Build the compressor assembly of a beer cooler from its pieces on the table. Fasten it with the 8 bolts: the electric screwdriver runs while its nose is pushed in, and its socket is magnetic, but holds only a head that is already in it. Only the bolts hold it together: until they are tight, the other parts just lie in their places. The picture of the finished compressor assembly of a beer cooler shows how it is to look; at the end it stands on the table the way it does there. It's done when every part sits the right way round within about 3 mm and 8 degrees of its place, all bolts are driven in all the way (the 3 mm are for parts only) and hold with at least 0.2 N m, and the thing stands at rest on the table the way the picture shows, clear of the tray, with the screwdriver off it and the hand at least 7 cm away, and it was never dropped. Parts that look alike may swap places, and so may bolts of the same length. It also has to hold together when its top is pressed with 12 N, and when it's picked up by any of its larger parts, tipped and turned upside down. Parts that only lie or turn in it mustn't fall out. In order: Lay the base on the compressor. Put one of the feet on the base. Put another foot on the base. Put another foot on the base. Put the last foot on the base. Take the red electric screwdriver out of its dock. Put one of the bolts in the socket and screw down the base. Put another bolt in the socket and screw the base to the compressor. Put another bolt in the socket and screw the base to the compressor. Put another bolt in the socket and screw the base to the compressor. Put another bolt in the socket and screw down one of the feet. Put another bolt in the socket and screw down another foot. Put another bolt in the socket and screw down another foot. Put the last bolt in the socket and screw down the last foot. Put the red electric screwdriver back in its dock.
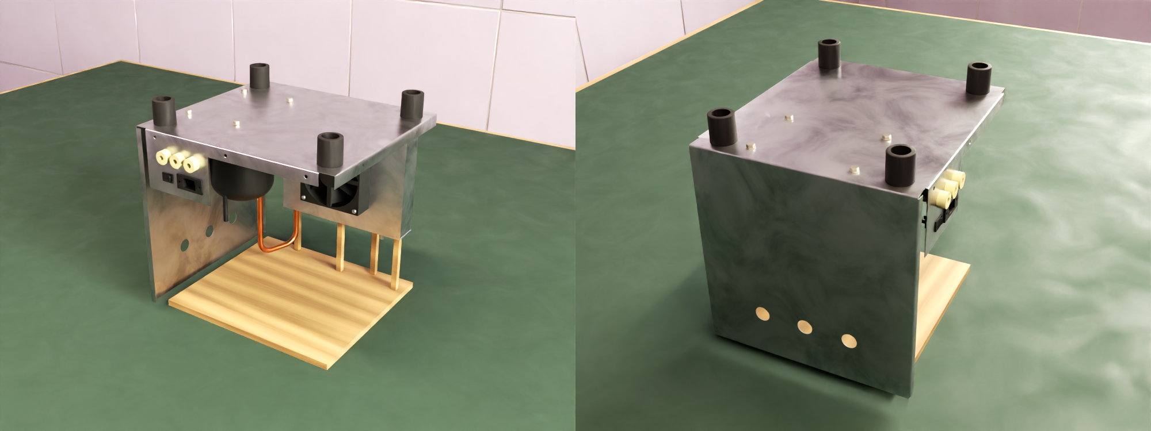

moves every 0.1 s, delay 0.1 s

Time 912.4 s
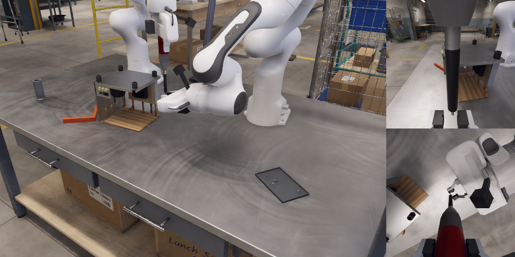C529 R477571522500600501536501407034e449508638 L476611521420516557558500581012e586512525

R500499499500501500500
hold
hold
R500498500
R499494501
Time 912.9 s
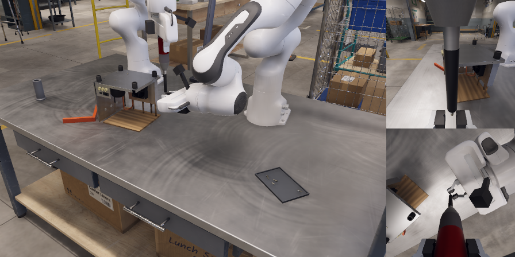C529 R477571521500600501535501406034e449509638 L476611522420516557558500581012e586512525

R499491501
R500490500
R501493500
hold
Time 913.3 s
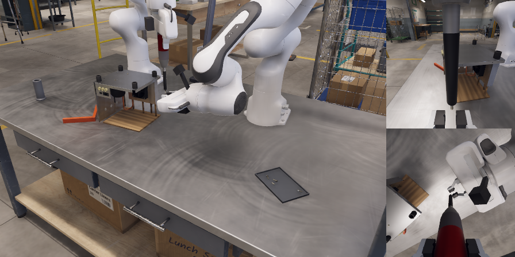C529 R477568522500600501535500406034e448508638 L476611522420516557558500581012e586512525

R500498500
hold
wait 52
R498495501 L505500497
R494488504500499500500 L514499491499500499500
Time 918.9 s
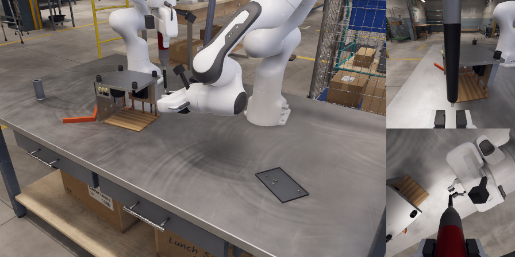C529 R477568522500600501535501406034e448508638 L476611522420516557558500581012e586512525

R484486511499496500500 L522502486496501497500
R469493522500492500500 L526508484490502495500
R459499529500490500500 L529513482486502493500
R456500532500489500500 L529515481485502492500e492487520
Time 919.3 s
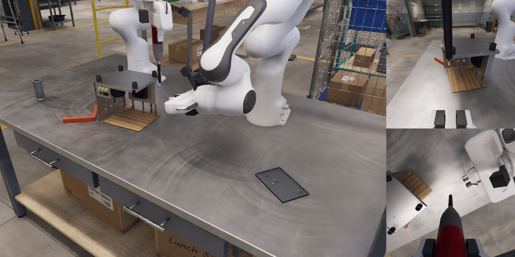C529 R470564527500600500541500409034e444504644 L484612516421523557559504580012e586508530

R457498533500489500500 L529515481484503491500
R458498533501490500500 L529515480484504491500
R459499533501490500500 L530515480484504491500
R459500531501489500500 L532515482485504491500
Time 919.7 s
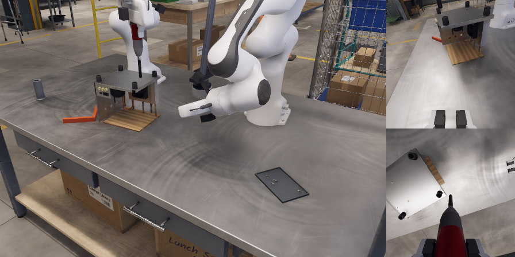C529 R452564541500600500556500417034e432497659 L497619508427545552564515576012e582503539

R458499531500489500500e473497532 L532515483485505490500
R457499532500490501500 L532515482485505490500
R456499533501490501500 L531514481485506490500
R456499534501489500500 L531513481486506490500
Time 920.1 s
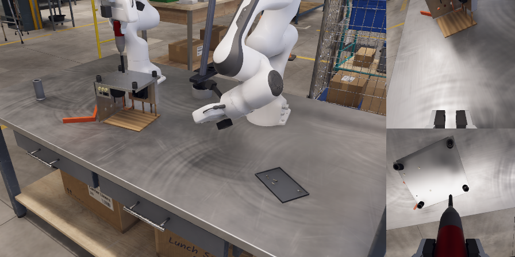C529 R434564555500600500569500427034e421496674 L511625500438564544571523567012e577500544

R457499533501489500500e477505534 L530513481486506489500
R460501529500491500500 L530514481486506489500
R471508520500493501500 L530514480486507489500
R486515510 L530514480487507489500
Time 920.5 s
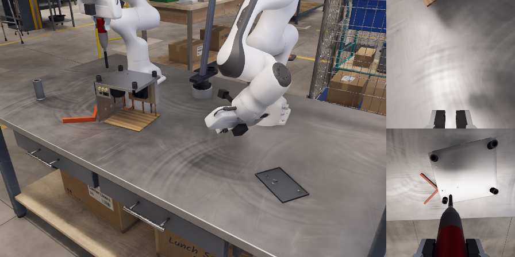C529 R416565569500600500580500440034e411498688 L524631491452581534580524555012e576500545

R497514503 L530514481487507488500
R500507500 L530514482487508488500
L529514482488508488500
R500499500 L530516482488508488500
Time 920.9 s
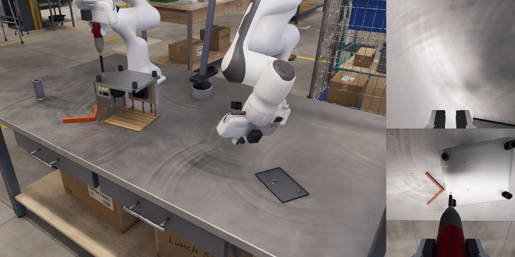C529 R412570572499600500581501442034e411498690 L538637483469593522589520540012e578501543

L531516482488508488500
L531516482489508488500
L529516483490508488500
L525517484491507489500
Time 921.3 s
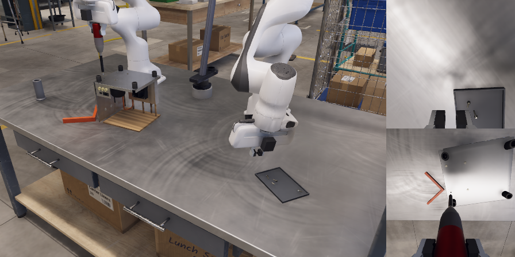C529 R412570572499600500581501442034e411498690 L551643474488599509596509527012e581503538

L517519488493505492500
L508521495496503496500e503513479
L502517499
L500509501
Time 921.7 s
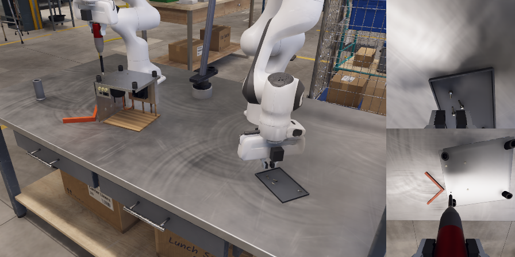C529 R412570572499600500581501442034e411498690 L559651469500600500598500518012e582508530

L500502500
hold
hold
hold
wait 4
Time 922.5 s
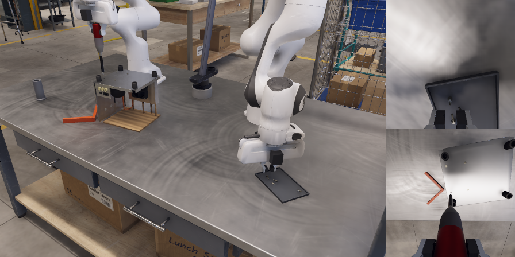C529 R412570572499600500581501442034e411498690 L559653469500600500598500518012e582509527

hold
hold
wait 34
R500501500 L500503500
R501506500 L499510500500502500500
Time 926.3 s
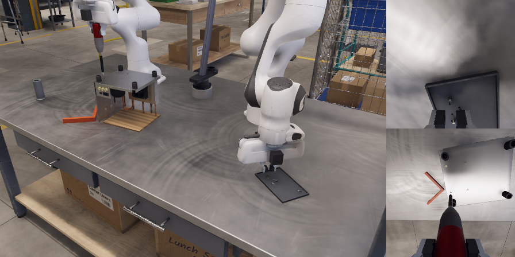C529 R412570572499600500581501442034e411498690 L559653469500600500598500518012e582509527

R501509501 L499514501500503500500
R500507501 L500511501
R499504500 L500506500500501500500
R500503500 L500504501
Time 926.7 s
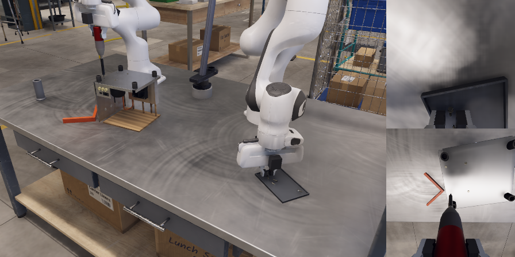C529 R412573572499600500581501442034e411498690 L559658470500600500599500516012e582512524

L500504501
hold
R500500500 L500502500
hold
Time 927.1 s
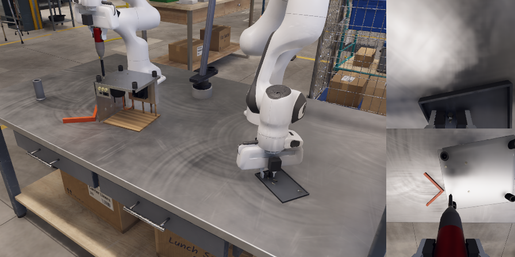C529 R412574572499600500581501442034e411498690 L559659470500600500599500515012e581513522

hold
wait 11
R500500500
R501501500
R501502500
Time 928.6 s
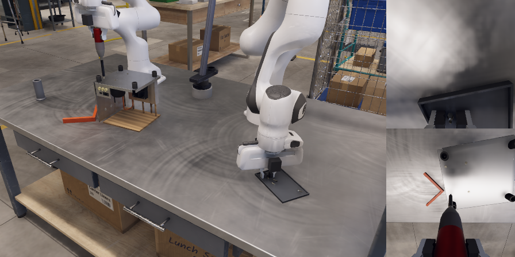C529 R412575572499600500581501442034e411498690 L559659470500600500599500515012e581513522

hold
R500501500
R500501500
hold
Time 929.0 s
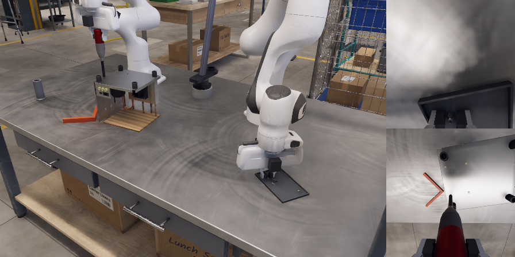C529 R412576572499600500581501442034e411498689 L559659470500600500599500515012e581513522

hold
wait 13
R500501500 L500500500500500500488
R500503500
R501504501
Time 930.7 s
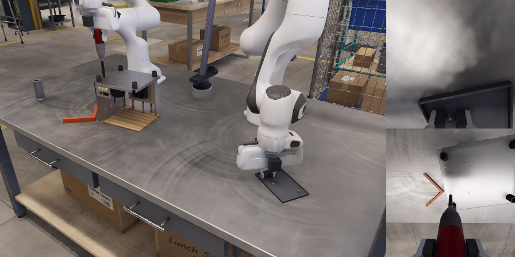C529 R412576572499600500581501442034e411498689 L559659470500600500599500515012e581513522

R500504501
R500504501 L501500501
R500504500 L503499504
L505498507
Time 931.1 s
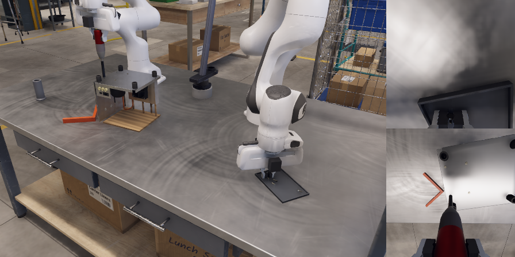C529 R412576573499600500581501442034e411498690 L559659470500600500599500515006e581513522

L505499508
L504500506
L502501503
R501504501
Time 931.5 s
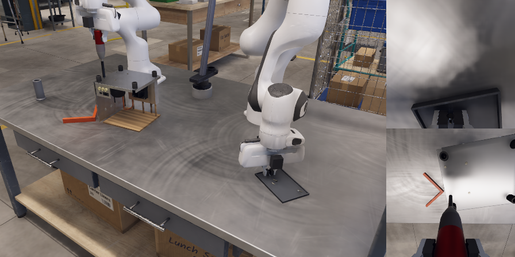C529 R412576572499600500581501442034e411498689 L561659473500600500599500515006e582512523

hold
L500500500500500500514
L500500500500500500505
hold
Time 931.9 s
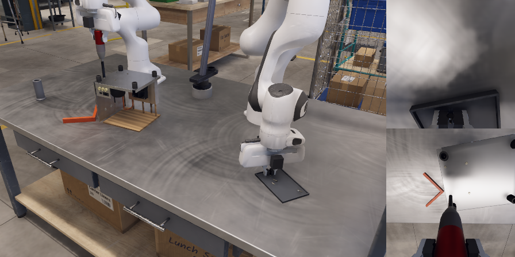C529 R413576572499600500581501442034e411498689 L561659473500600500599500515006e582512523

hold
hold
hold
R500503501
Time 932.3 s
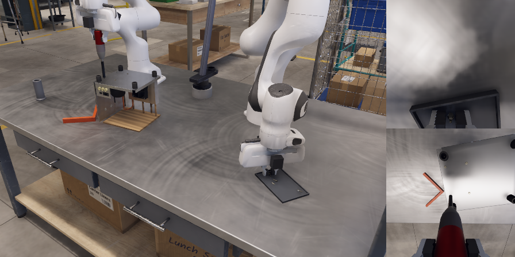C529 R413577572499600500581501442034e411498689 L561659473500600500599500515011e582512523

hold
L500500499
R500503500 L501499497
L501499495
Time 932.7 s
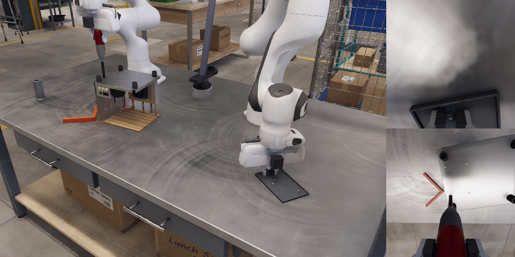C529 R412577573499600500581501442034e411498689 L561659473500600500599500515011e582512523

R500503500 L501499493
R500503500 L501500494
L501500496
R500503500
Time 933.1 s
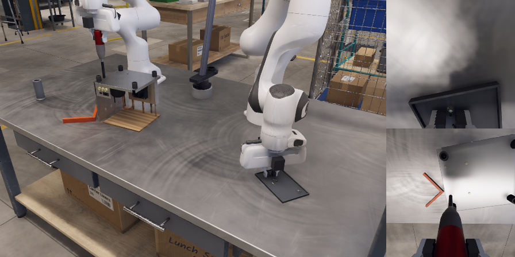C529 R412577572499600500581501442034e412498689 L561659470500600500599500515011e582513523

L500501500
hold
L500501500
R500504501
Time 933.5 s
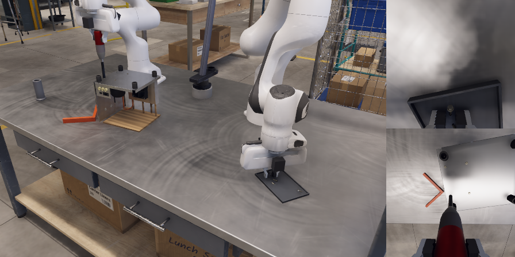C529 R412577572499600501581501442034e412498689 L561659470500600500599500515011e583513523

hold
hold
R501503500
hold
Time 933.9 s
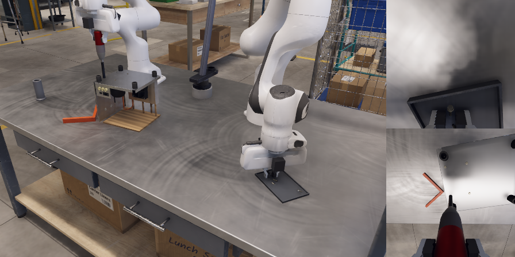C529 R412577572499600500581501442034e412498689 L561659470500600500599500515011e582513522

hold
R500503501500500499500
hold
hold
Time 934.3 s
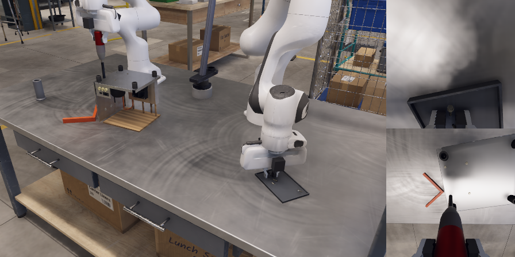C529 R412577572499600500581501442034e412498689 L561659470500600500599500515011e582513522

hold
hold
hold
hold
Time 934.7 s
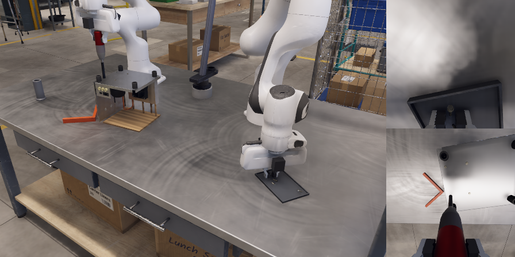C529 R412577572499600500582501442034e412498689 L561659470500600500599500515011e582513522

hold
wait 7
R501500500e496501500
R501498500
hold
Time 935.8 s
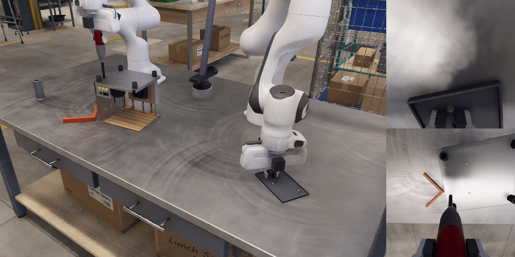C529 R412577572499600501581501442034e411498689 L561659470500600500599500515011e582513522

hold
hold
hold
hold
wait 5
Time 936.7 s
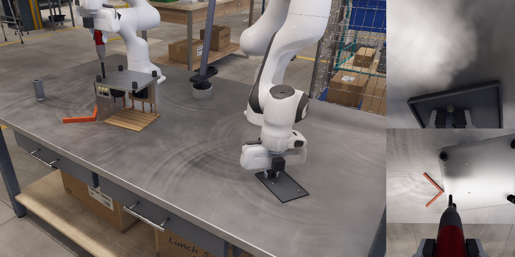C529 R412577572499600500581501442034e411498689 L561659470500600500599500515011e582513522

hold
L500500500500500500489
hold
hold
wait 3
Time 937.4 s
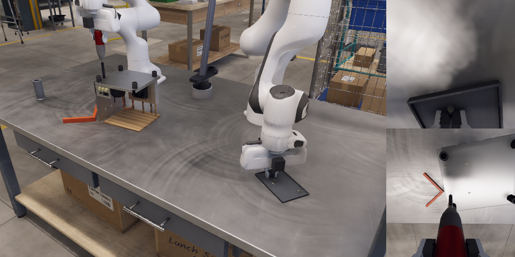C529 R412577572499600500581501442034e411498689 L561659470500600500599500515002e582513522

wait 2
L500499500
L500494500
L501488500
L501485499
L500487499
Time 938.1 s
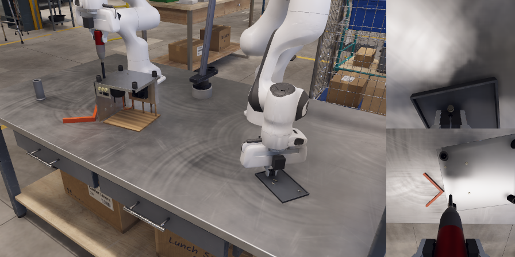C529 R412577572499600500581501442034e411498689 L562657470500600500599500515002e583511525

L500492500
hold
L500500500
hold
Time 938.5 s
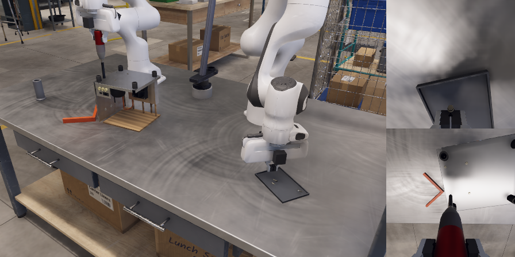C529 R412577572499600500581501442034e411498689 L562653470500600500599500515002e583509528

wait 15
L499495500
L498484501501499501500
L494473503503497504500
L488466507506495508500
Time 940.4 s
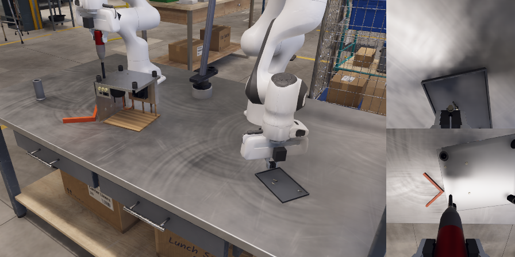C529 R412577572499600500581501442034e411498689 L561649470498600501599501517002e583507531

L484463510509493511500
L482461512511491512500
L481461513512491512500
L480461513512492512500
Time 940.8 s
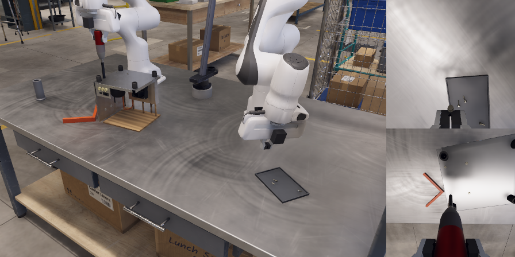C529 R412577572499600500581501442034e411498689 L554633475482598512595514529002e578500546

L478464513513492512500
L475468513513492512500
L473473514514492512500
L472478515514493512500
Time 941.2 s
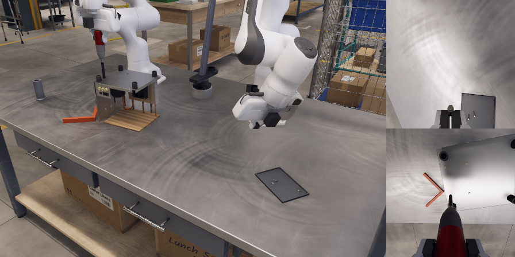C529 R412577572499600500581501442034e411498689 L545619481464590525587522543002e566497559

L469483517514493511500
L465489519514493511500e497500500
L463493520515493511500
R500500500 L462497521515494511500
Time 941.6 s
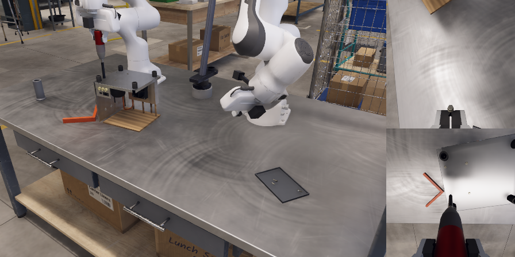C529 R412577572499600500581501442034e411498689 L531612489448577537578525557002e564497562

L461498522515494510500
L460499523515494510500
L460498523515495510500
L460497523516495510500
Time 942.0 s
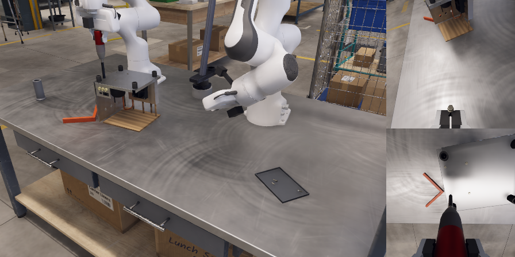C529 R412577572499600500581501442034e411498689 L515612498435559547569521569002e566497558

L459497523516495509500
L460498523516496509500
L461498522516497509500e515508471
L461498522517497509500
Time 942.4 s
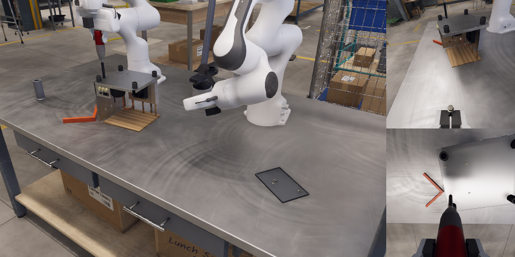C529 R412577572499600500581501442034e411498689 L497611508425538554562512577002e569498551

L462498522516497508500
L465499522513498507500
L470500519509498505500
L477502515505499502500
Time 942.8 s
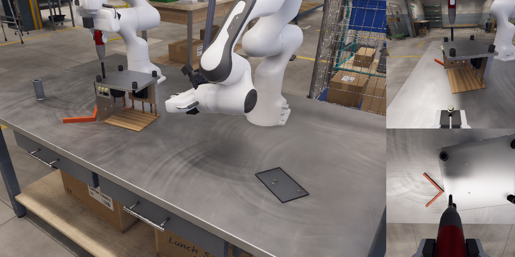C529 R412577572499600500581501442034e411498689 L482610517420518558559502581002e574503537

L485503511
L493502505
hold
hold
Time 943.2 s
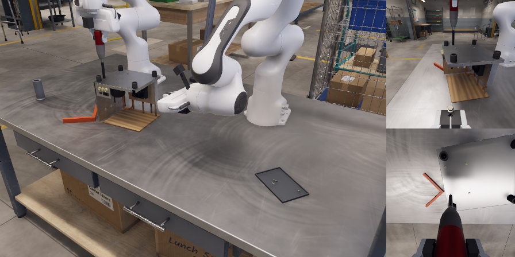C529 R412577572499600500581501442034e411498689 L477611521420516558558500581002e574506533

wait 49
R500495500
R501489500
R501481500
R500477499
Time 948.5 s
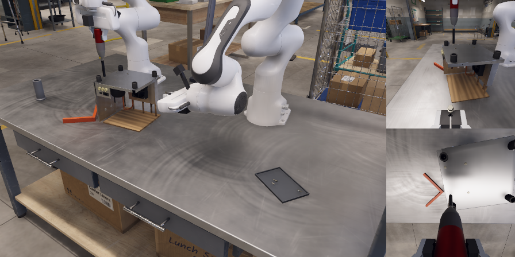C529 R413574572500600500581500442034e411498690 L477611521420516558559500581002e574506533

R499477499
R500479500
R507485495
R517492487
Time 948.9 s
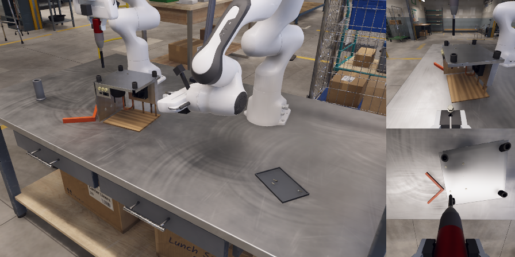C529 R413565572500600500581500442034e411498691 L477611521420516558559500581002e574506533

R528497479
R536498473e513495470
R541497470
R541495469
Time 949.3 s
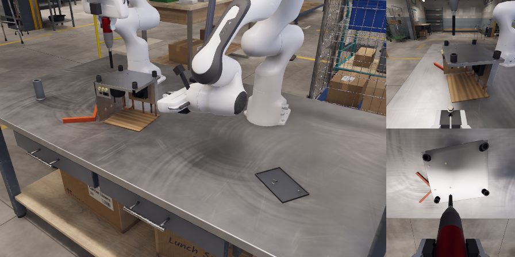C529 R426563562500600501581501442034e415497682 L477611521420516558559500581002e574506533

R541495468
R542496467
R542497467
R541497468
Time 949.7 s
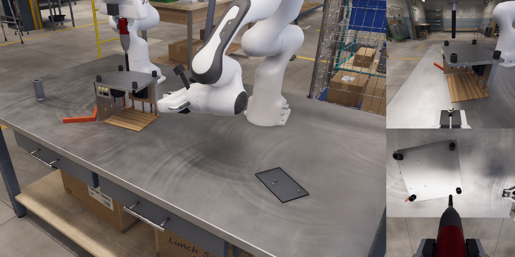C529 R443562548500600501581501442034e425496668 L477611521420516558559500581002e574506533

R542497468
R542497469
R542497469
R540497468
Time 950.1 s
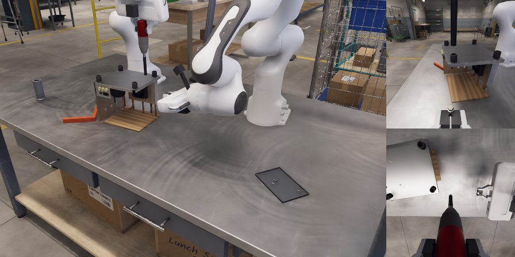C529 R461561534500600501581501442034e437499653 L477611521420516558559500581002e574506533

R537500470
R532504474e525519473
R521510484
R510516494
